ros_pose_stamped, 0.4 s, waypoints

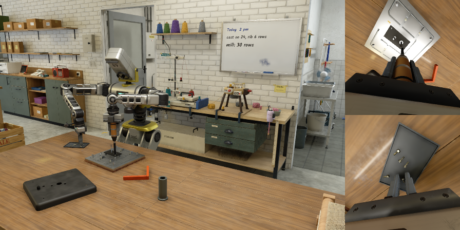R 395 -146 21, 1 1 -100, -45 -89 -1, 15. L 468 256 177, 0 0 -100, -36 93 0, 35. Base. Camera 1592 1381 666, -82 -52 -24, -54 84 0
right_pose: {position: {x: 0.3952, y: -0.1462, z: 0.0207}, orientation: {x: -0.973, y: 0.230, z: -0.004, w: 0.004}}
right_gripper: {position: 0.0153}
left_pose: {position: {x: 0.4682, y: 0.2560, z: 0.1766}, orientation: {x: -0.183, y: 0.983, z: 0.002, w: 0.002}}
left_gripper: {position: 0.0354}
base: {forward: 0.0000, left: 0.0000, turn_left: 0.000}

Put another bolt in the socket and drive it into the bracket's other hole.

right_pose: {position: {x: 0.3785, y: -0.1367, z: 0.0381}, orientation: {x: -0.973, y: 0.229, z: -0.005, w: 0.004}}
right_gripper: {position: 0.0189}
left_pose: {position: {x: 0.4705, y: 0.2548, z: 0.1764}, orientation: {x: -0.183, y: 0.983, z: 0.002, w: 0.000}}
left_gripper: {position: 0.0000}
base: {forward: -0.0001, left: 0.0000, turn_left: 0.000}
